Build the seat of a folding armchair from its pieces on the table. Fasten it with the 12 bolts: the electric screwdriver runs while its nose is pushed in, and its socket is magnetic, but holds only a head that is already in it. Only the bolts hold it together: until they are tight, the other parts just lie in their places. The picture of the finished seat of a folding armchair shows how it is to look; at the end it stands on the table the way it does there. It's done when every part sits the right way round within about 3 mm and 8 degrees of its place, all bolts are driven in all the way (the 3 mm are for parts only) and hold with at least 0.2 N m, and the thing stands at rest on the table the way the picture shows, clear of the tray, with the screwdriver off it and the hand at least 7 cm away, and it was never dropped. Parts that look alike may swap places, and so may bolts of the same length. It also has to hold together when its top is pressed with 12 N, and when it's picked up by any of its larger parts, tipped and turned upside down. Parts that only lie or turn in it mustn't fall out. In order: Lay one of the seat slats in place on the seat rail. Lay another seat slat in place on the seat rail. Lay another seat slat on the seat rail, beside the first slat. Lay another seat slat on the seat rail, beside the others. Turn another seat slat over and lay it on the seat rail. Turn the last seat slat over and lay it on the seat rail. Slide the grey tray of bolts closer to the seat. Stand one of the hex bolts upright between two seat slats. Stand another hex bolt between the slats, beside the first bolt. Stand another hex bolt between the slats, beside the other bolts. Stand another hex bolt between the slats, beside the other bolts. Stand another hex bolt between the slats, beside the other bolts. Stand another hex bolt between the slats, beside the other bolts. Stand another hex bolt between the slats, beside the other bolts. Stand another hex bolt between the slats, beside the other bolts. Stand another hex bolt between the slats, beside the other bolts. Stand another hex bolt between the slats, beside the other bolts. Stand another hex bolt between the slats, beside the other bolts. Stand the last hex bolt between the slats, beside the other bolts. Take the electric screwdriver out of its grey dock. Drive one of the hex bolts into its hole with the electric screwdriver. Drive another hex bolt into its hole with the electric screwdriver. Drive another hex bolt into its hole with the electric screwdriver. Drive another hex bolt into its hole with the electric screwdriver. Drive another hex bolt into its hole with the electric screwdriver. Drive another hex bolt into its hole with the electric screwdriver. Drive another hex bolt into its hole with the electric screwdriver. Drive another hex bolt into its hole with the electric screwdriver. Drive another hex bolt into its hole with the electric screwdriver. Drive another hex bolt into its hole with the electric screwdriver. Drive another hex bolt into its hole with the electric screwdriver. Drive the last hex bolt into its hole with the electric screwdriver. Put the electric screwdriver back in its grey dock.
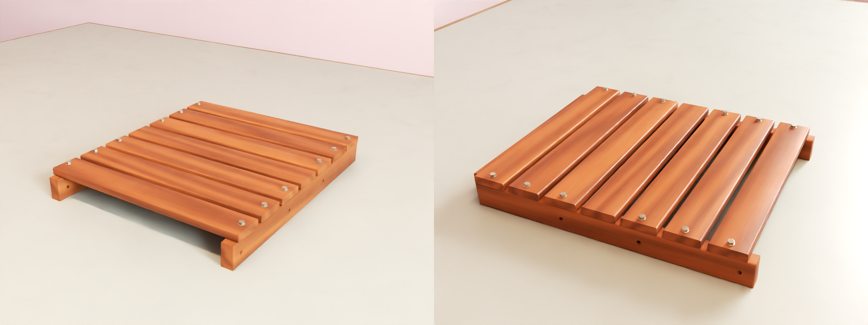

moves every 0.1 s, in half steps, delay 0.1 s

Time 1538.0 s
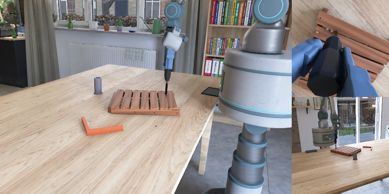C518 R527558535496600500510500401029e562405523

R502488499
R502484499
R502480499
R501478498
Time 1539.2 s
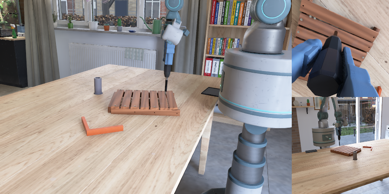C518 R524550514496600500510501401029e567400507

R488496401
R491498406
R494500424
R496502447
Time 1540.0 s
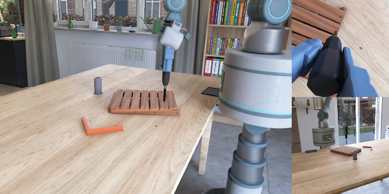C518 R521551488496600499510500401029e565401495

hold
hold
hold
hold
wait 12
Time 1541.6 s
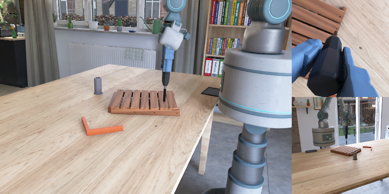C518 R521551488496600499510500401029e565401495

hold
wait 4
R504498501
R506502502
R508504502
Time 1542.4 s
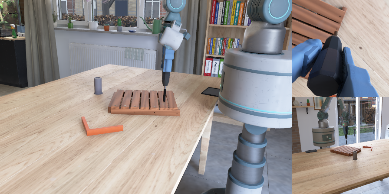C518 R521552488496600499510500401029e564402494

R508506502
R506504502
R504502501
hold
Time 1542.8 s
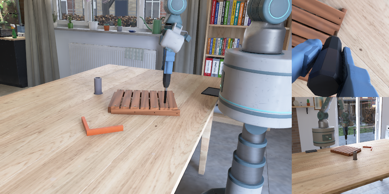C518 R522553489496600499510500401029e563402494

hold
R502498501
hold
R502498501
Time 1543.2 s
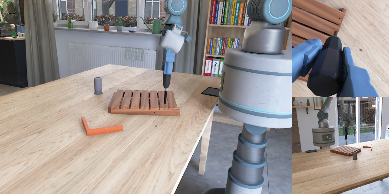C518 R522554489496600499510500401029e563403494

R502498501
R502500501
R502504501
R501506502
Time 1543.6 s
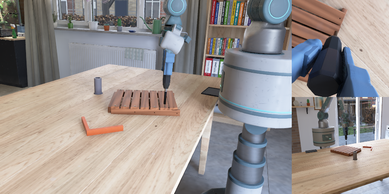C518 R522555489496600500510500401029e562403494

R503506503
R503504503
R504504501
R502496501
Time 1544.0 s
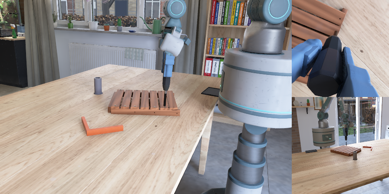C518 R522557489496600499510500401029e560404494

hold
hold
hold
hold
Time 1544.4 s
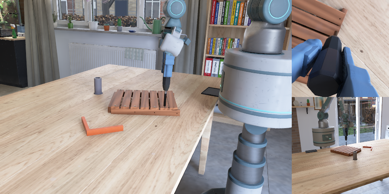C518 R522556489496600499510500401029e560404494

hold
hold
hold
hold
hold
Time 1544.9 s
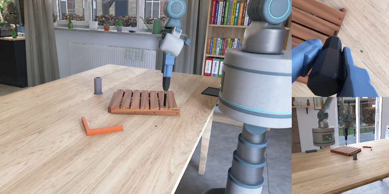C518 R522556489496600499510500401029e560404494

hold
R504498501
R504502501
R502504501
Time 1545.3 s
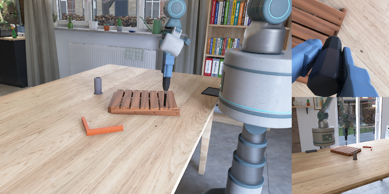C518 R522557489496600499510500401029e560404494

R501506502
hold
hold
R504504501
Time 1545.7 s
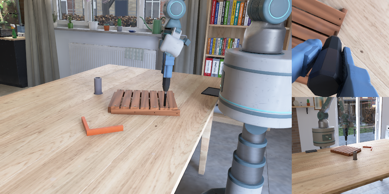C518 R522557489496600499510500401029e560405494

hold
R502506501
hold
hold
